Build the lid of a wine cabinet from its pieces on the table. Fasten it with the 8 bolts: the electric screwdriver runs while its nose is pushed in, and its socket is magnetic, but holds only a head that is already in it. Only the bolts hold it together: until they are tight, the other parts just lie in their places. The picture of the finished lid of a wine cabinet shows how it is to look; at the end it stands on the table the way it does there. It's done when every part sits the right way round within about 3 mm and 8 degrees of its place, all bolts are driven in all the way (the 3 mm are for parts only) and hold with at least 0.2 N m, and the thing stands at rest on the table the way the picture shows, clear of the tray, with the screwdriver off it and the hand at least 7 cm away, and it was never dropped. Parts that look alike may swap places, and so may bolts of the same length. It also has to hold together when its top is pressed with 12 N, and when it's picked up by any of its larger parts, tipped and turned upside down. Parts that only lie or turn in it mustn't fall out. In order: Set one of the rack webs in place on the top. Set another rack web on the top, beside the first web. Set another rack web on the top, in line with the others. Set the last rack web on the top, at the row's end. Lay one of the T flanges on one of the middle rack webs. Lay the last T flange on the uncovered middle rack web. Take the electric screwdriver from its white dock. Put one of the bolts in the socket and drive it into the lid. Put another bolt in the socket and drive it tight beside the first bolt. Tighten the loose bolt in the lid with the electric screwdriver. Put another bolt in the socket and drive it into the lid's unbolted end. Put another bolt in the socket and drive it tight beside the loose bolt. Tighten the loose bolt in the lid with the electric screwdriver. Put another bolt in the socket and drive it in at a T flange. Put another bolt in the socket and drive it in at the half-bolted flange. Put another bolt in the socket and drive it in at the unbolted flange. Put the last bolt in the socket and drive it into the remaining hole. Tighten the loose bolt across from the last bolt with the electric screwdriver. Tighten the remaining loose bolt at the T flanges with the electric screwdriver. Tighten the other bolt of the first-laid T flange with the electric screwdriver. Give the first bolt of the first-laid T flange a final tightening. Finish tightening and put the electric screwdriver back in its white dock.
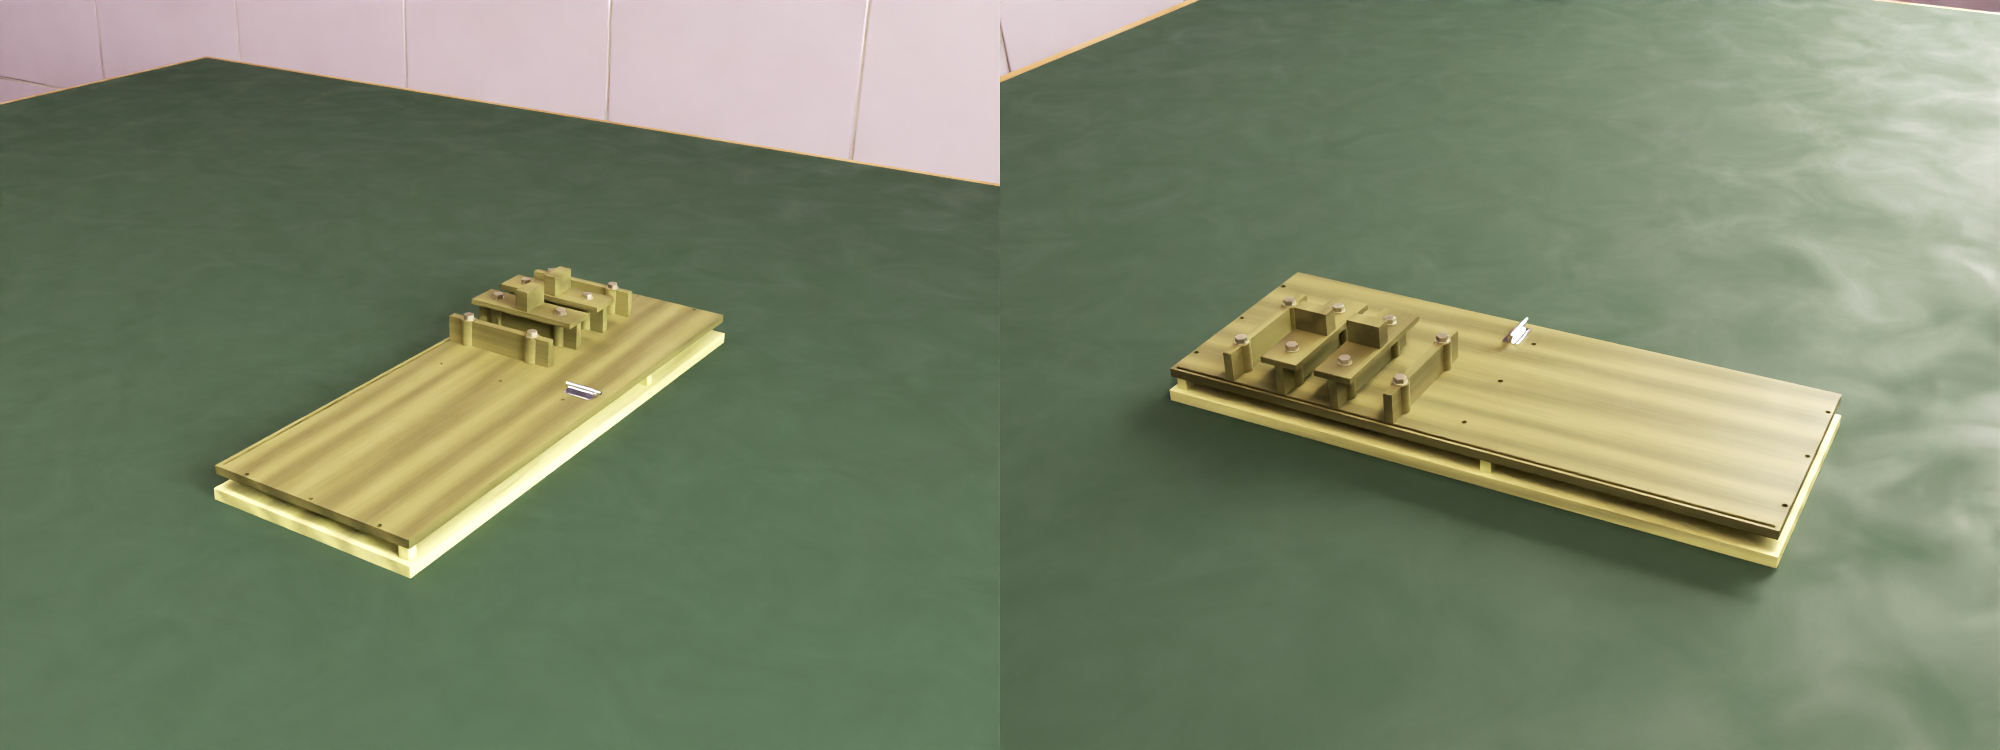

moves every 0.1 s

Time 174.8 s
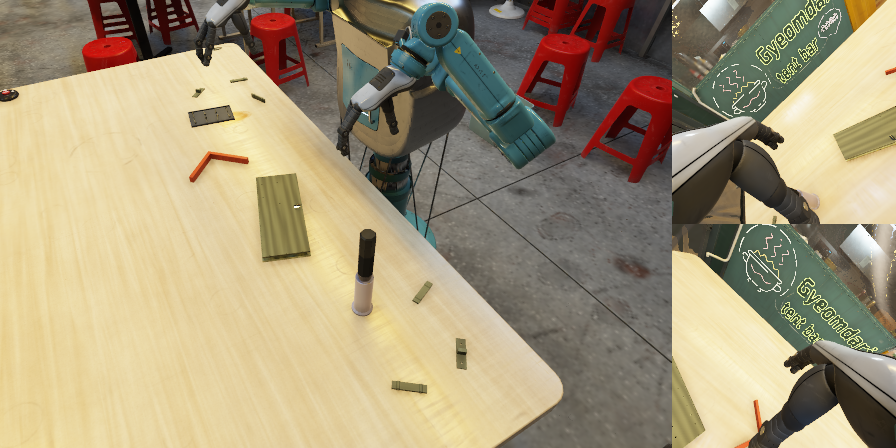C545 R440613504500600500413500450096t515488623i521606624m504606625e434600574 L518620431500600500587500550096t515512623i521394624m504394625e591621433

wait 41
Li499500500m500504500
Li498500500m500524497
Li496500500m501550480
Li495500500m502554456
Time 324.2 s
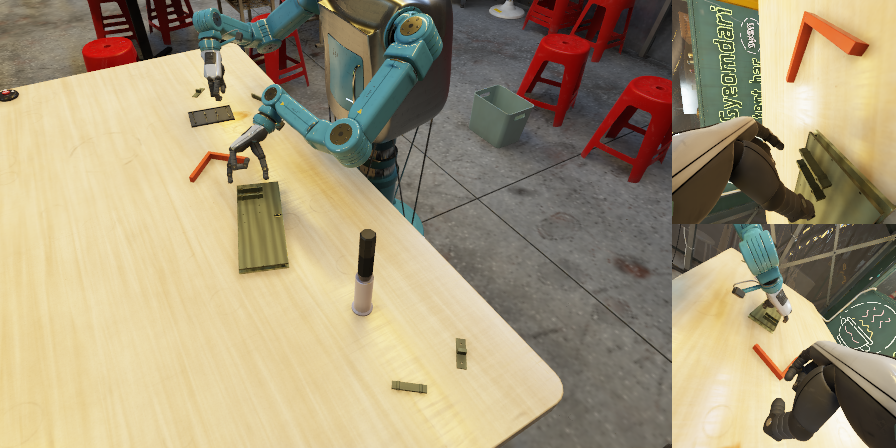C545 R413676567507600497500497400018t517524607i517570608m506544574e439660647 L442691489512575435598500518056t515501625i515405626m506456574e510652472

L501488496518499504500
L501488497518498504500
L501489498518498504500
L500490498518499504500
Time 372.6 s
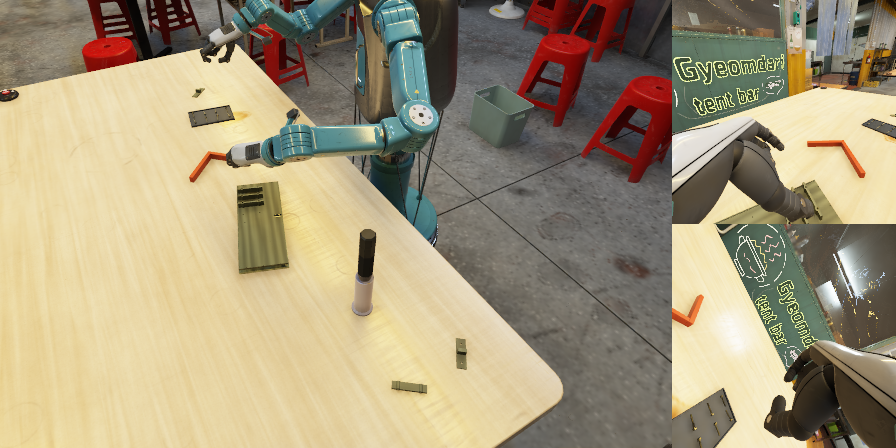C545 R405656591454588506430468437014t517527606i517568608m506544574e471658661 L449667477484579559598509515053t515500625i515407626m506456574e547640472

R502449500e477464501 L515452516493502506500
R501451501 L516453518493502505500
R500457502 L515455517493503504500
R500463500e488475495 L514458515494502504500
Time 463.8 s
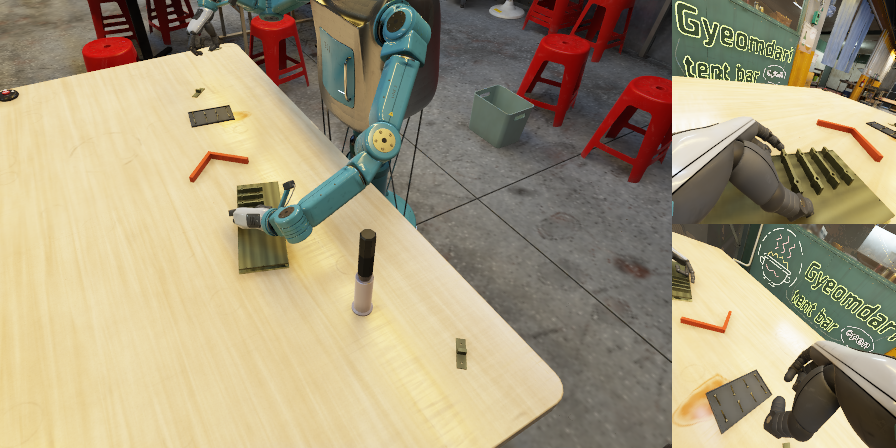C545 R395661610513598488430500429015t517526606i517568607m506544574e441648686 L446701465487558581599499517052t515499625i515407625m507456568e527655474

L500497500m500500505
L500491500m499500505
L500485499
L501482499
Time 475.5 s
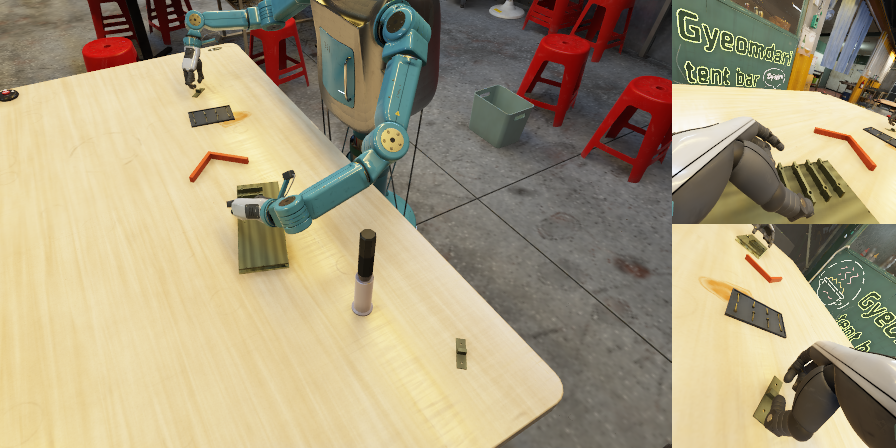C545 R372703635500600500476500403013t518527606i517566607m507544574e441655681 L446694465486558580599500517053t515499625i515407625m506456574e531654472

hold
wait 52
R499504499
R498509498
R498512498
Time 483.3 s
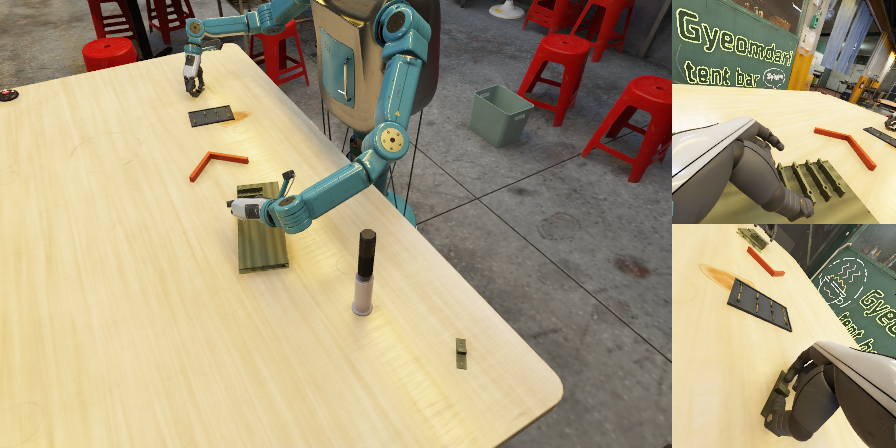C545 R371709634500600500476500403011t518528606i517565607m507544574e441657678 L446694465486558580599500517053t515499625i515407625m506456574e531654472

Ri500496500
Rt500502500i500495500
hold
Rt500502500i501495500
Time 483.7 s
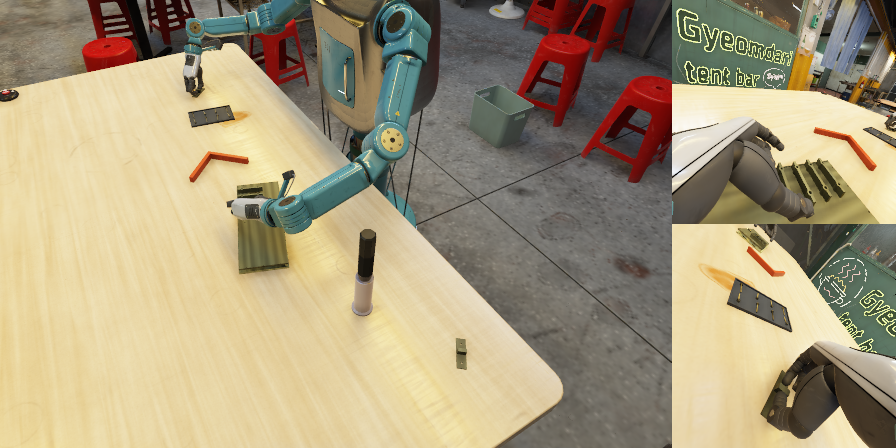C545 R371709634500600500476500403004t518533606i518560608m507544574e441657678 L446694465486558580599500517053t515499625i515407625m506456574e531654472

Rt500503500i501495500
Ri500495500
Rt500503500i500495500
Rt500499499i500499499
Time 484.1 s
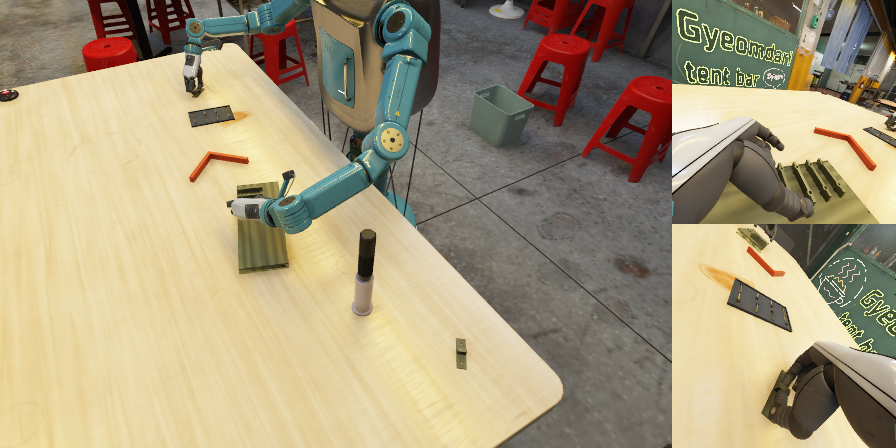C545 R371709634500600500476500403000t517535607i519555608m507544574e441657678 L446694465486558580599500517053t515499625i515407625m506456574e531654472

Rt501501498i501498498m500500498
Rt501503497i501497497m500500497
Rm500500497
Rt500504499i500496499m500500497
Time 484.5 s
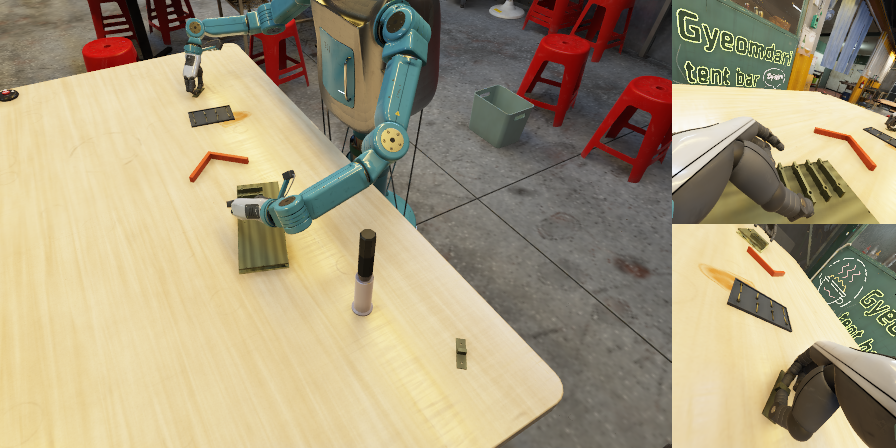C545 R371709634500600500476500403000t518535605i519554607m507544572e441657678 L446694465486558580599500517053t515499625i515407625m506456574e531654472

Rm500500497
Rm500500497
Rm500500497
Rm500500497
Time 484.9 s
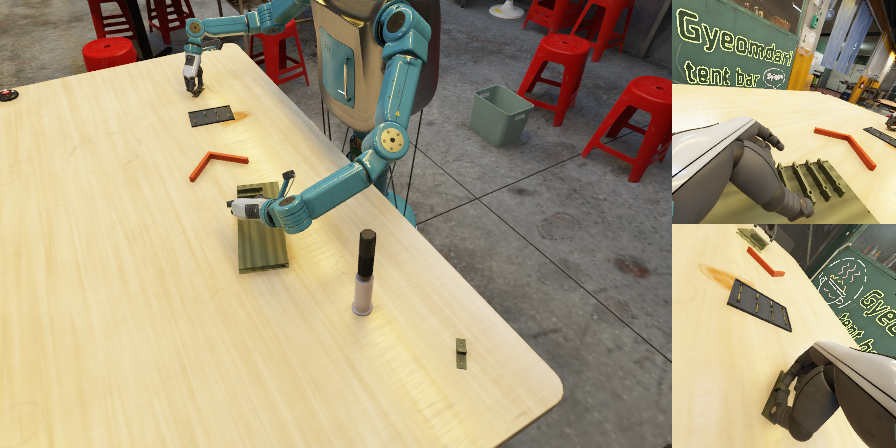C545 R371709634500600500476500403000t518535606i519554608m507544568e441657678 L446694465486558580599500517053t515499625i515407625m506456574e531654472

Rm500500497
Rm500500497
Rm500500497
Rm500501498
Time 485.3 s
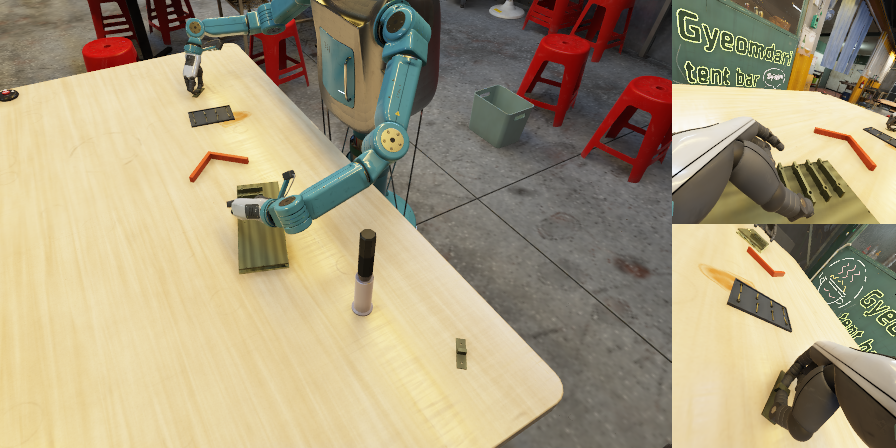C545 R371709634500600500476500403000t518535606i519554608m507544564e441657678 L446694465486558580599500517053t515499625i515407625m506456574e531654472

hold
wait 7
Ri501496498
R500498501 L500498500
R500491501 L500492500e505495495
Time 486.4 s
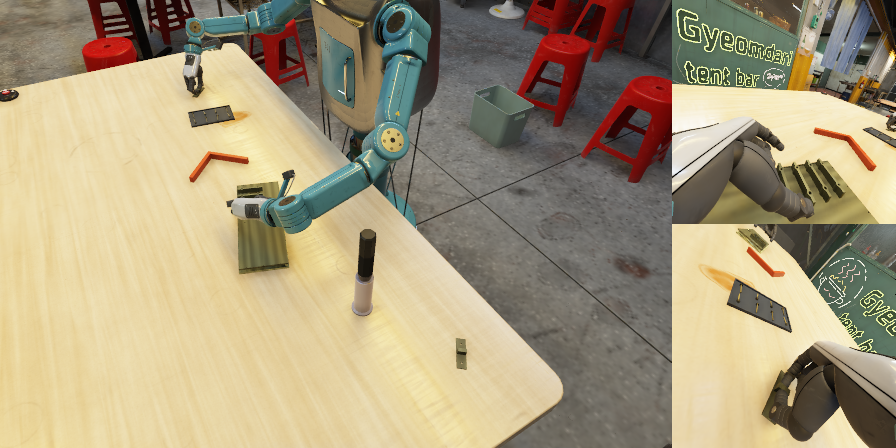C545 R371708635500600500476500403000t518535606i519554608m507545563e441657679 L446693465486558580599500517053t515499625i515407625m506456574e531653472

R499481501 L500483499
R499469500 L501472498
R499461500 L501463499
R500461500 L501455500
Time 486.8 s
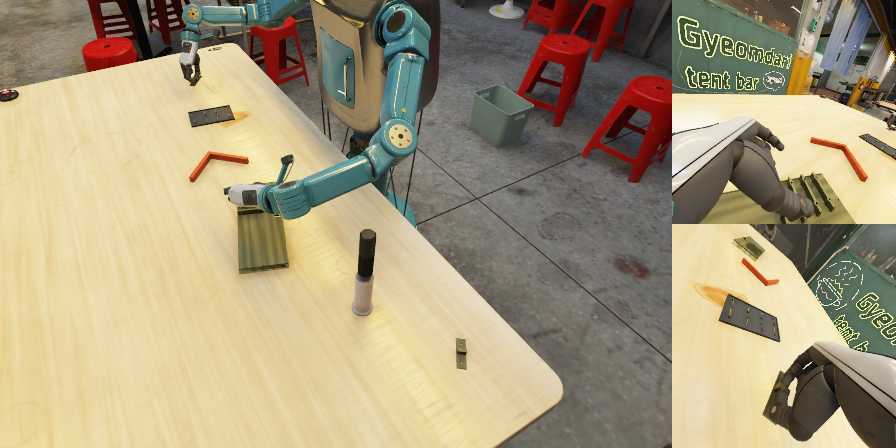C545 R371695635500600500476500403000t518535606i519554608m507545563e440653682 L447680465486558580599500517053t515499625i515407625m506456574e535650469

R500466500 L500450500
R500472500 L499448501
R499479500 L499449501
R499488500 L500451500
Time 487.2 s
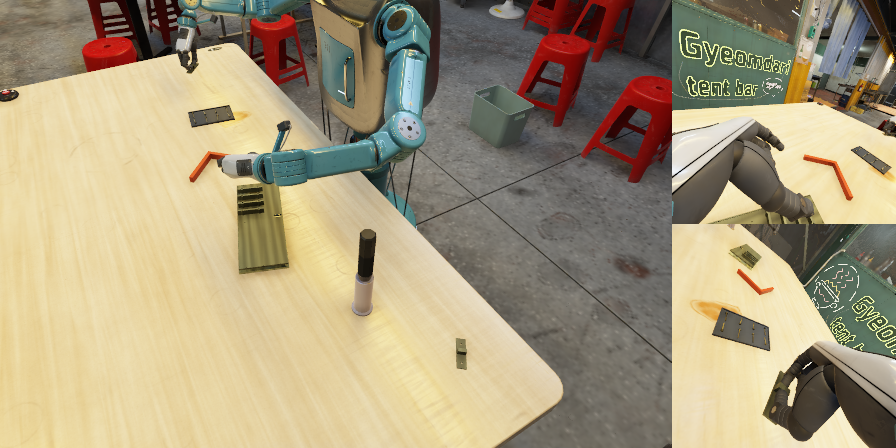C545 R371684635500600500476500403000t518535606i519554608m507545563e438649684 L446659465486558580599500517053t515499625i515407625m506456574e538643465

L501452499e501479492
R501500500500499500500 L501454500
L501457501
R500501500 L500464501
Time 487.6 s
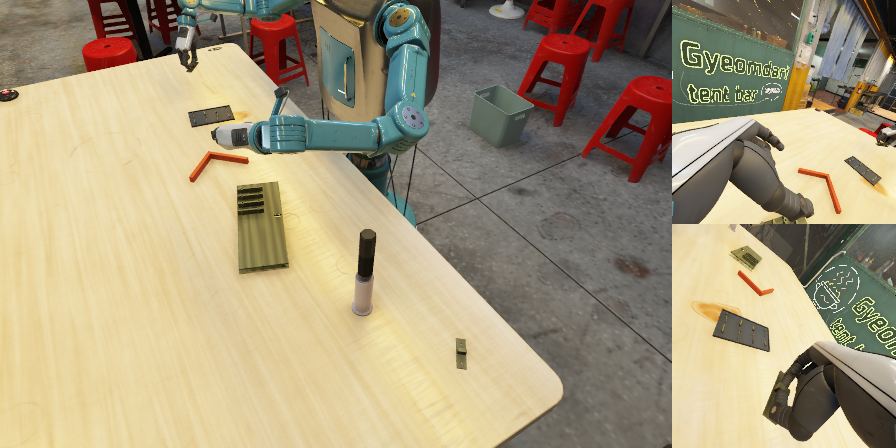C545 R371684635500600500477500403000t518535606i519554608m507545563e438648684 L447641465486558580599500517053t515499625i515407625m506456574e538635462

L500469500
Rt500503499 L501475500
L501482500
L500491500
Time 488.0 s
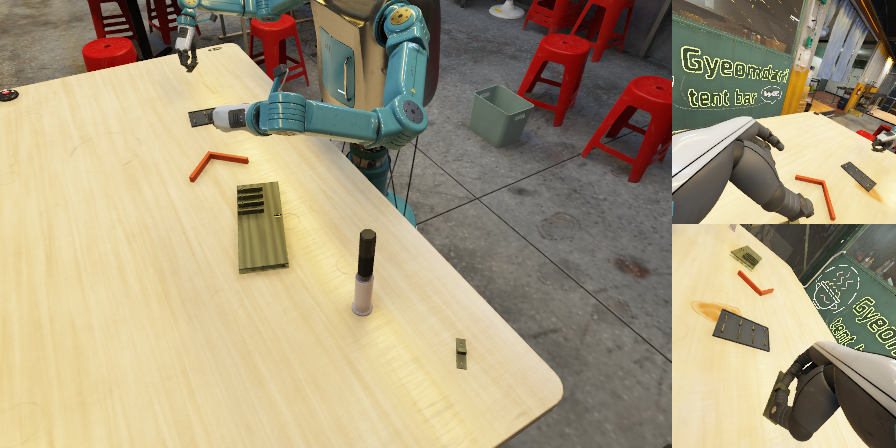C545 R371684635500600500477500403000t518535606i519554608m507545563e438648684 L447631465486558580599500517053t515499625i515407625m506456574e537631461

hold
Rt501504499i501495498
L500500500
Ri500495497
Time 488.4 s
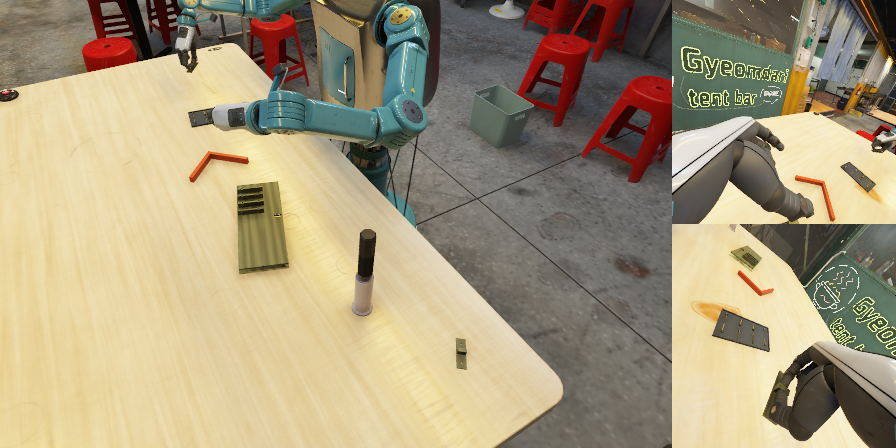C545 R371684635500600500477500403000t518535606i520553608m507545563e438648684 L447631465486558580599500517053t515499625i515407625m506456574e536631461

hold
B501504503
Ri501496497 B503513512
B505526525
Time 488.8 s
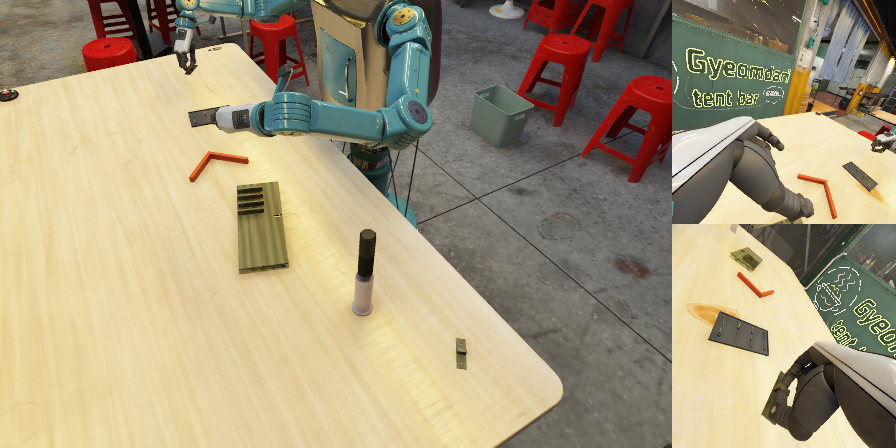C545 R371685628500600500479500402000t518535607i519553608m507545563e437648680 L451631460484558580598500519053t515499625i515407625m506456574e539631459

B506539537
Rt500505498 B508550545
B509557551
B509560555
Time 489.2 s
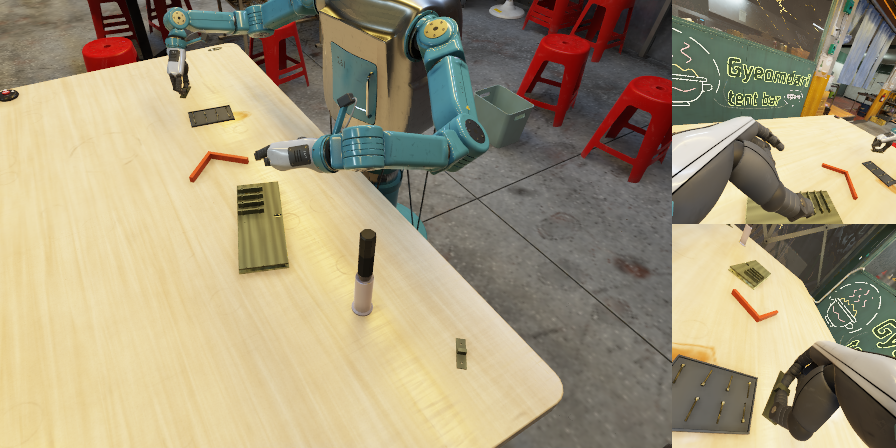C545 R377684583500600500493500400000t518535606i519554608m507545563e435648648 L480631428473558577594500533053t515499625i515407625m506456574e565631442

B509561556
B509558554
B508553549
B507545541
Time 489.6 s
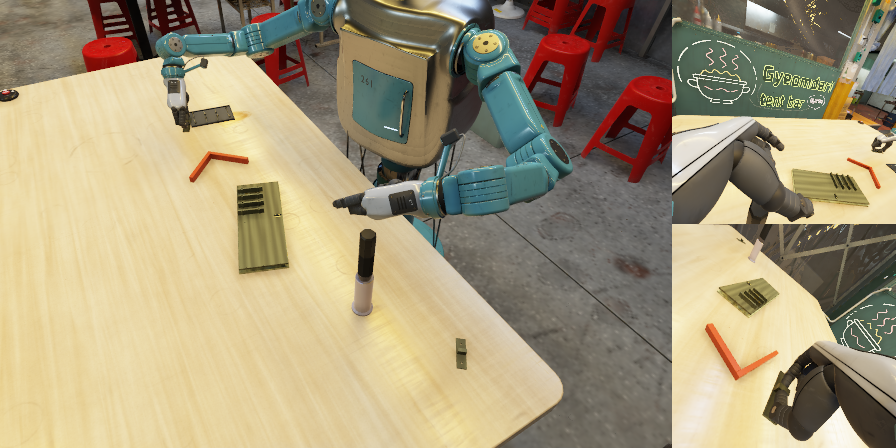C545 R391684535500600501509501400000t518535606i519554608m507545563e438648607 L518631399461558572588500548053t515499625i515407625m506456574e600631425

B505534531
B503521520
B501508509
hold
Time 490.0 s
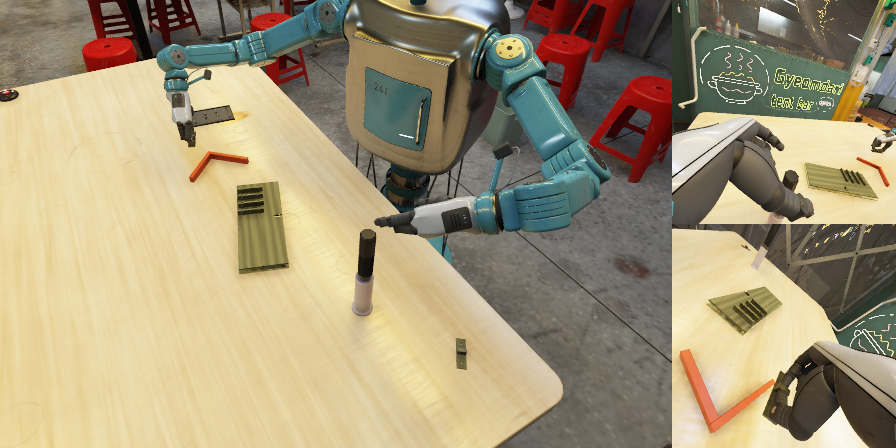C545 R398684521500600501514501401000t518535606i519554608m507545563e442648591 L531631391457558570585500552053t515499625i515407625m506456574e615631421

hold
hold
hold
hold
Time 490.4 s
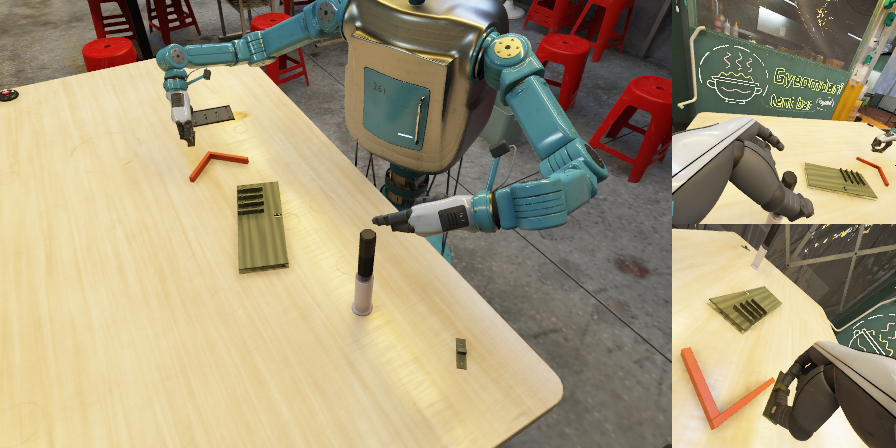C545 R397684521500600500514500401000t518535606i519554608m507545563e442648592 L530631392458558570585500552053t515499625i515407625m506456574e615631421

hold
hold
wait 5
R502500498500499500500
R506501493500496500500
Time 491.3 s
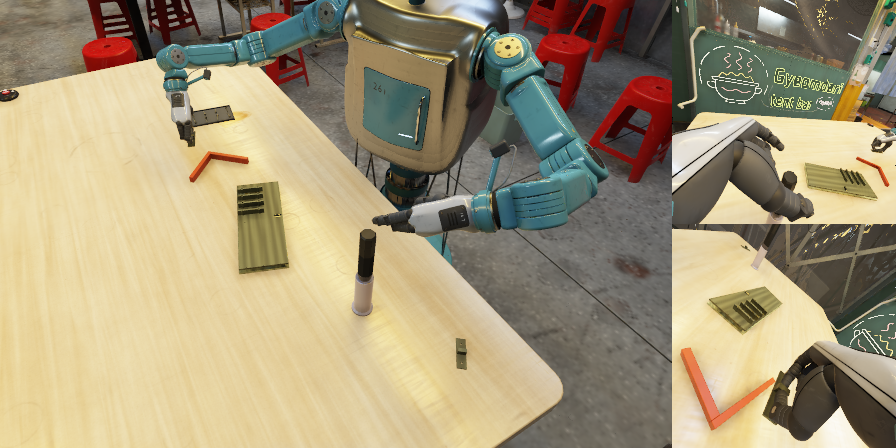C545 R397684521500600500515500401000t518535606i519554608m507545563e442648591 L530631392458558570585500552053t515499625i515407625m506456574e615631421

R512502487500492500500
R519502480500487500500
R525502475500484499500
R527501473500482499500
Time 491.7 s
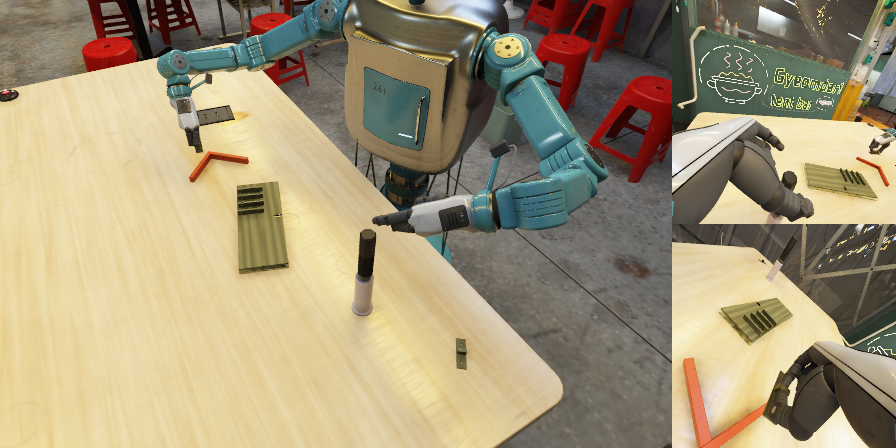C545 R405685514500600501531500405000t518535606i519554608m507545563e441650586 L530631392458558570585500552053t515499625i515407625m506456574e615631421

R527500473500481499500
R526499474499481499500
R525499476499481499500
R524500477500481499500
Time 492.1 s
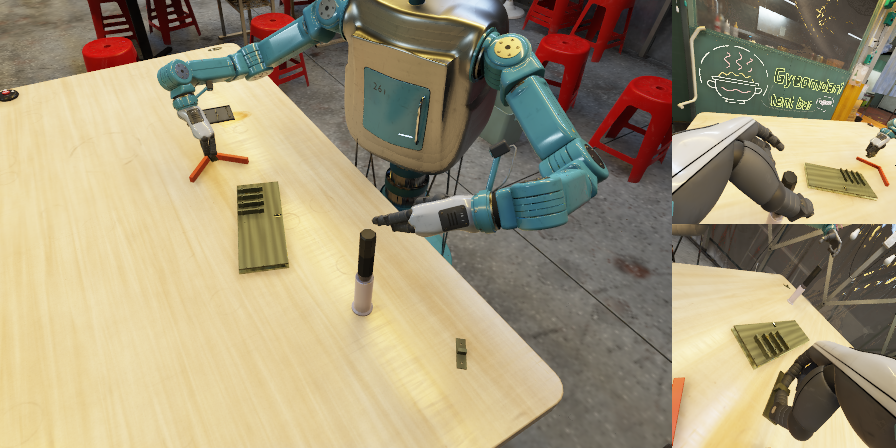C545 R416685503501600500556499417000t517535606i519554608m507545563e440652576 L530631392458558570585500552053t515499625i515407625m506456574e615631421

R523500477500481499500
R522499477500481500500
R522499477500481500500
R522500477500481499500
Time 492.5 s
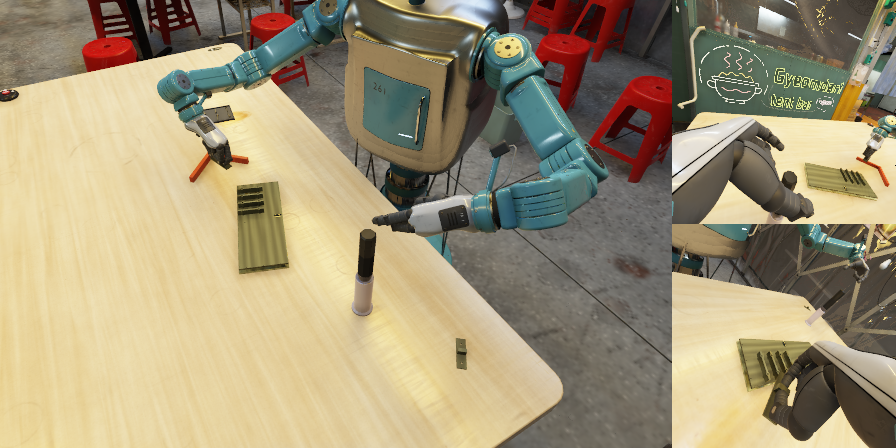C545 R425685493501600501576500435000t517535606i519554608m507545563e439653564 L530631392458558570585500552053t515499625i515407625m506456574e615631421

R522501478500481499500
R521501479499481499500
R520501480499481499500e500493474
R519501480500482499500e498489475
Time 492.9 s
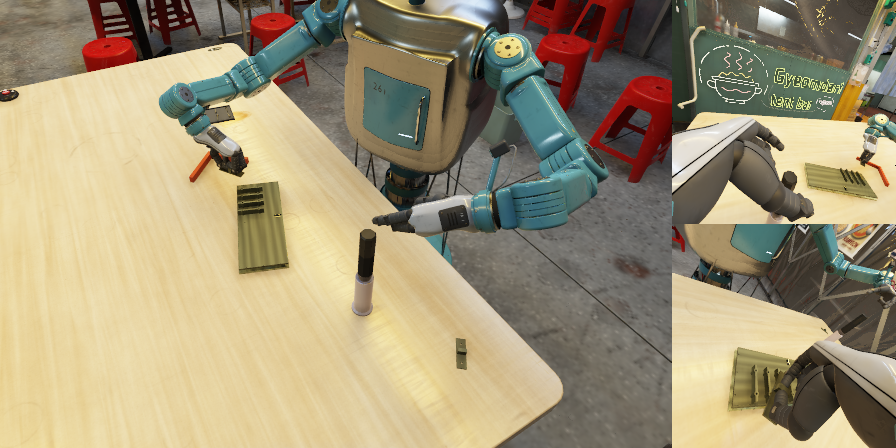C545 R434685485503600501591498459000t517535606i519554608m507545563e440651552 L530631392458558570585500552053t515499625i515407625m506456574e615631421

R518503481500482500500e499488474
R517505483500481500500
R516506484500481500500e505490472
R515507485500481499500
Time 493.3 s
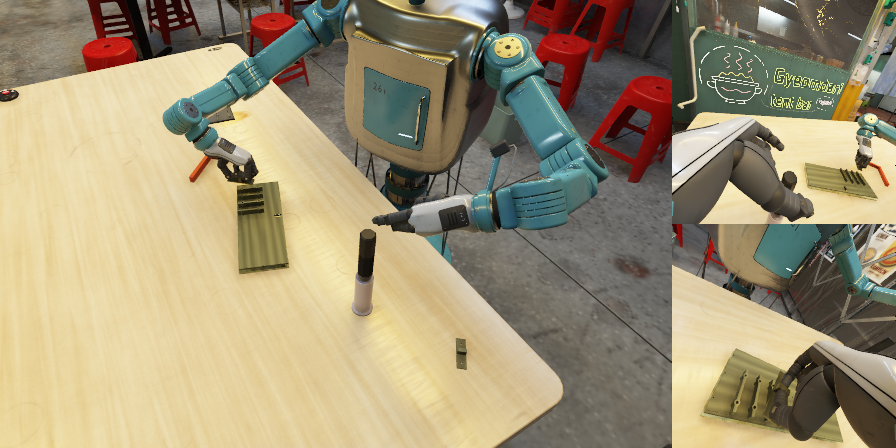C545 R441687477503600502599498485000t517535606i519554608m507545563e441647541 L530631392458558570585500552053t515499625i515407625m506456574e615631421

R513508486500481499500e506489474
R511512489499481500500
R507515491499484500500
R504516495500489500500
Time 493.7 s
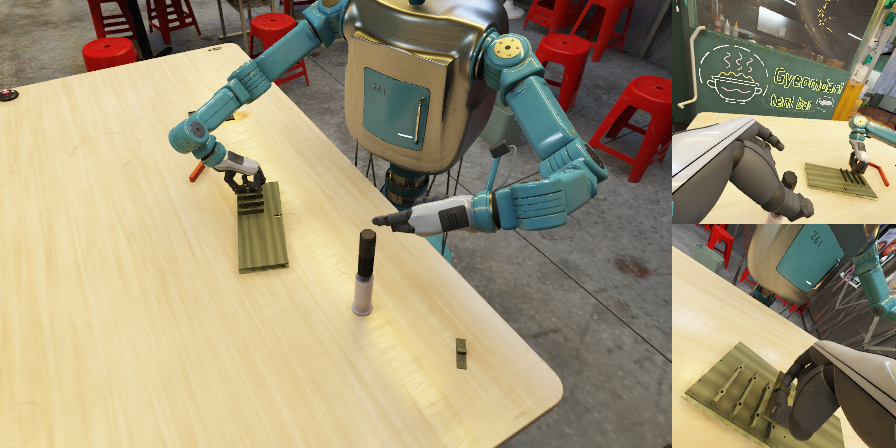C545 R446692472503600502599497511000t517535606i519554608m507545563e444644530 L530631392458558570585500552053t515499625i515407625m506456574e615631421

R501514498500494500500
Ri501495497
R500502500
Rt501504499
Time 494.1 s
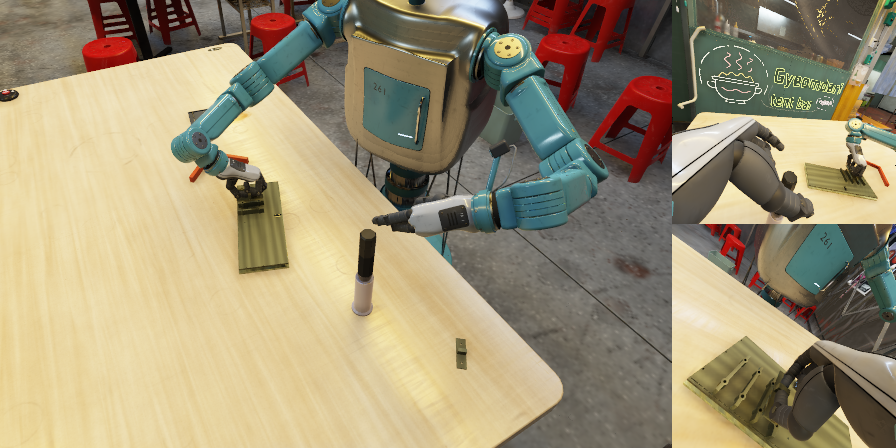C545 R446696472503600502599496516000t517535606i519554608m507545563e446644528 L530631392458558570585500552053t515499625i515407625m506456574e615631421

hold
hold
hold
Rt500504498
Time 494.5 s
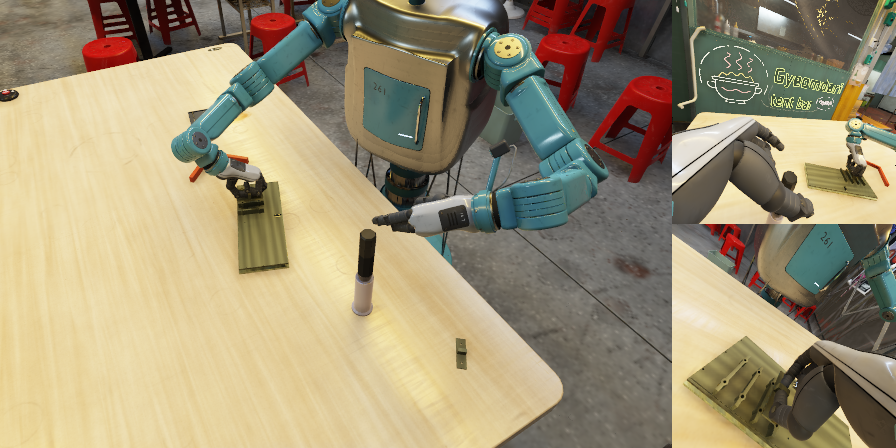C545 R446696472503600502599497516000t518535607i519554608m507545563e446644528 L530631392458558570585500552053t515499625i515407625m506456574e615631421

hold
hold
hold
hold
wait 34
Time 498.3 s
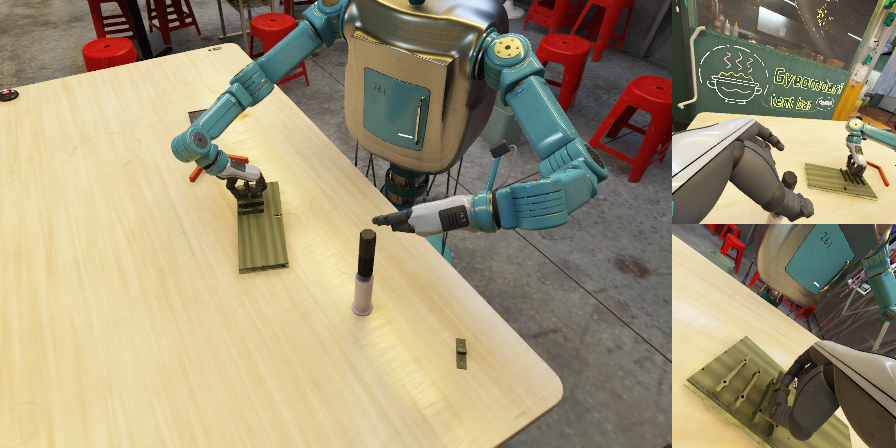C545 R446696472503600502599497516000t518535607i519554608m507545563e446644528 L530631392458558570585500552053t515499625i515407625m506456574e615631421

R499505502500500498500
R499510503499500496500
R500512503
R500510501
